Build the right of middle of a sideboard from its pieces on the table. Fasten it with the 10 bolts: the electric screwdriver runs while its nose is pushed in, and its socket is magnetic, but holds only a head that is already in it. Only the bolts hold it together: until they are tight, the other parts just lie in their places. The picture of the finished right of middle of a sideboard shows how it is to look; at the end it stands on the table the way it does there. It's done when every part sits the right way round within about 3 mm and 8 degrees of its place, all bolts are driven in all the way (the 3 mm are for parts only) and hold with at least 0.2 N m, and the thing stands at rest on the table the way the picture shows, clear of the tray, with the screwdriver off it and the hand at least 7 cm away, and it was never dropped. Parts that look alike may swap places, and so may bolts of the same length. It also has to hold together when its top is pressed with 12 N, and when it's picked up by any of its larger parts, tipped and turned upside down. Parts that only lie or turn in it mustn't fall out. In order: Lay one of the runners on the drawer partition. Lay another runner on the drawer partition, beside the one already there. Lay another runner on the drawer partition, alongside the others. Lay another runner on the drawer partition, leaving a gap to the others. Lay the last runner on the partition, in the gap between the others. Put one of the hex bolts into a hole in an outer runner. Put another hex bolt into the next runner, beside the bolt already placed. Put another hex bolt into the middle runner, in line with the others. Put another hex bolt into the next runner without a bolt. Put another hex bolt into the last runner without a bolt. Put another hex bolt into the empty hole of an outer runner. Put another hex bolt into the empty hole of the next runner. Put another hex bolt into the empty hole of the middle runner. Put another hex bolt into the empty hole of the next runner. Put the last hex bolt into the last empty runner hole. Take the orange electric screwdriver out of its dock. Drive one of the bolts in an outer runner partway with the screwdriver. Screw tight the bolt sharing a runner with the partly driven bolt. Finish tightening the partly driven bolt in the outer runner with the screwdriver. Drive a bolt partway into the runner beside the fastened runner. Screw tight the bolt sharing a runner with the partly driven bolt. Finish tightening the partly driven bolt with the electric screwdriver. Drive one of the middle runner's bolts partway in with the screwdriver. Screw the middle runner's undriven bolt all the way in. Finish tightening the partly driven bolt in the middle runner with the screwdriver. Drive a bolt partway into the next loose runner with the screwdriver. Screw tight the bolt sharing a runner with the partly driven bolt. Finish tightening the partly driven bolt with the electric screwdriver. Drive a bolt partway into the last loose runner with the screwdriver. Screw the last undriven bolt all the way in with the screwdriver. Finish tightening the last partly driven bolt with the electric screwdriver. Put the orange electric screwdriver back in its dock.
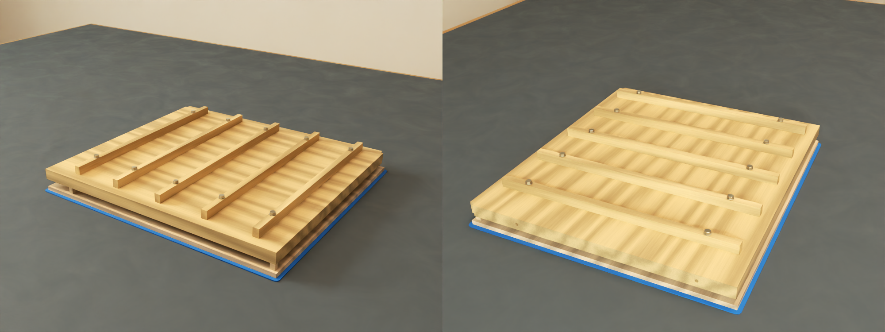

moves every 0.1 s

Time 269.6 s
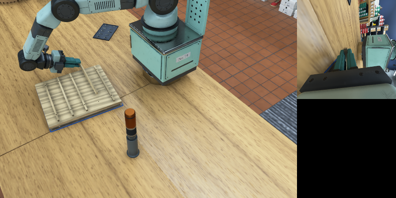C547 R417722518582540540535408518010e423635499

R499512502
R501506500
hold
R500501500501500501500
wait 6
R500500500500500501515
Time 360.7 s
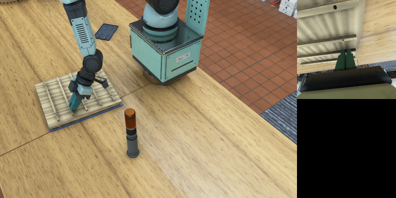C547 R422721446454586476548502412006e441592481

R500504501
R500503500
R500502500
R500502500
R500502500
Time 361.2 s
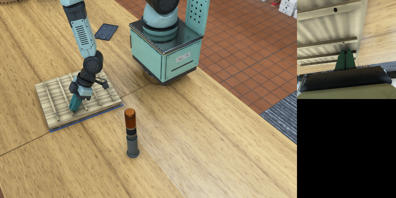C547 R422723446454586476548502412006e441594481

R500502500
hold
hold
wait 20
R500501501500500500514
R500501501500500500510
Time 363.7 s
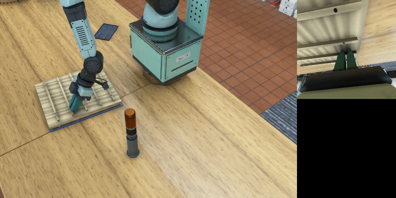C547 R422723446454585476548501412017e440594481

R500501500
hold
hold
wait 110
R501494502500500499500
R501485505500501498500
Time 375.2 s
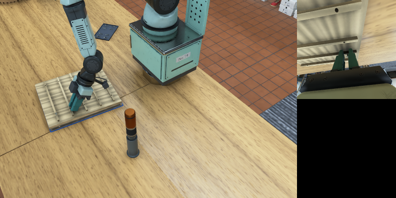C547 R422721447455586476548501412016e441593481

R501483517499502495500
R502487532498503490511
R502492544497505487500
R502494550497506485500
R503494553497506484500
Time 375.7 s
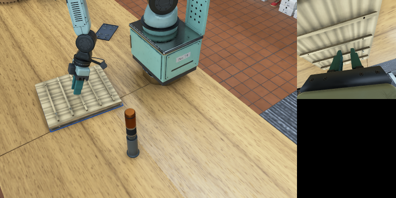C547 R423715467472593475539488409027e439583502

R505494554498506484500
R505495553498506484500
R505496554499506483500
R504497554499506484500
R503497554500507484500
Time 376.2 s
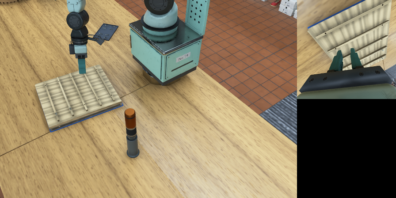C547 R426713496497596474523475406027e442579529

R503498555500507483500
R503499555500507484500
R503501555501507484500e499506515
R502501552502506484500
R502502551502506484500
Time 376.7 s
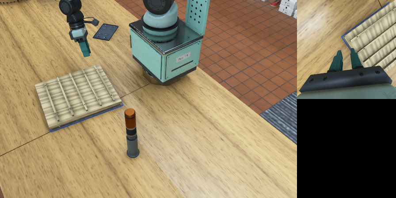C547 R428713525522594473503472404027e443580541

R504503553502506483500
R505504553502506483500
R506504552503505484500
R505505552504505484500
R503506551504505484500
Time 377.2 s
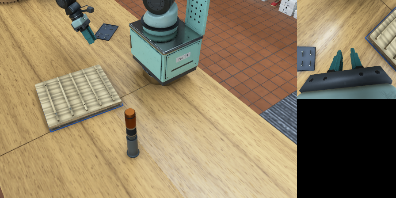C547 R430715554547584474485479404027e438592549

R503507553504505484500
R504508554504505485500
R505509553505505485500
R505510550505504485500
R504509545504503486500
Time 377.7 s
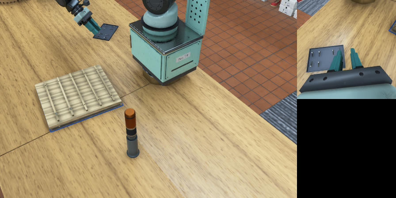C547 R433719581567570474472492404027e433614559

R503508540504503488500
R502507529504502491500
R501508517502501494500
R500508509501500497500
R499506504
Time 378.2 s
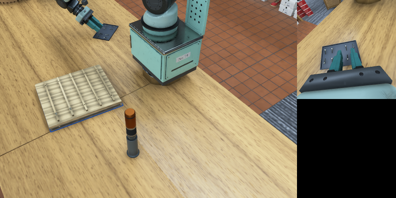C547 R433723593575562475468500405027e433632565

R499503501
hold
R500501500
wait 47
R500500500500500500483
R500502500
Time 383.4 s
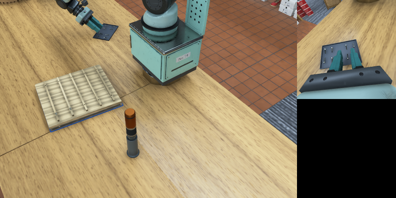C547 R433723593574562475469500405026e433633565

R500504500
R500505500
R500504500
R500504500
R500504500
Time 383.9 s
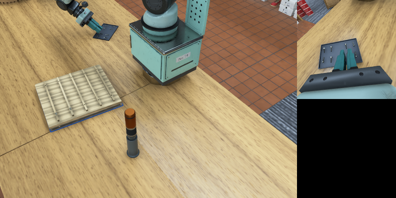C547 R433726593574562475469500405010e433635565

R500505500
R500505500
R500505500
R500504500
R500503500
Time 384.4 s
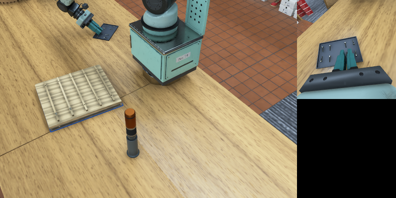C547 R433728593574562475469500405010e433637566

hold
hold
R500500500500501500490
hold
R500500500500500500500
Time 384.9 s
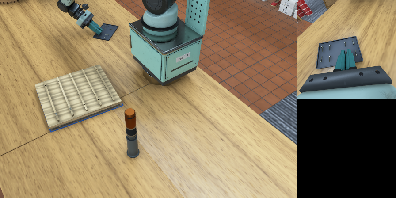C547 R433728593574562475468500405006e433638566

hold
hold
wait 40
R500497499
R500489497500500501500
R500482491499499503500
